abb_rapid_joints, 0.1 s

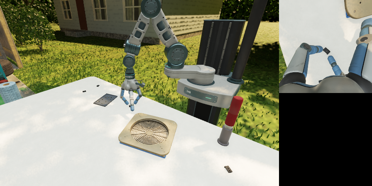R joints 53 -4 26 138 -6 16 -6, 348 -308 29, 6 7 -100, 74 -68 0, 29, tips 0 -25 157, 124 0 138, 0 24 157, -124 0 138. Torso joints 583. Base. Camera 928 265 523, -67 -58 -47, -65 76 0
MoveAbsJ [53.5,-4.0,25.8,138.4,-5.6,16.5,-5.5], vmax, fine, tool0;
g_MoveTo 29.5;
Set_thumb [0.0,-24.7,157.1];
Set_index [123.7,0.0,138.0];
Set_middle [0.0,23.8,157.2];
Set_ring [-123.6,0.0,138.0];
Set_torso [583.3];
Set_base [0.0,0.0,0.0];

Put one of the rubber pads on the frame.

MoveAbsJ [53.8,-3.9,27.2,138.3,-5.9,15.0,-6.1], vmax, fine, tool0;
g_MoveTo 30.0;
Set_thumb [0.0,-24.9,157.2];
Set_index [123.8,0.0,138.0];
Set_middle [0.0,24.2,157.3];
Set_ring [-123.5,0.0,138.6];
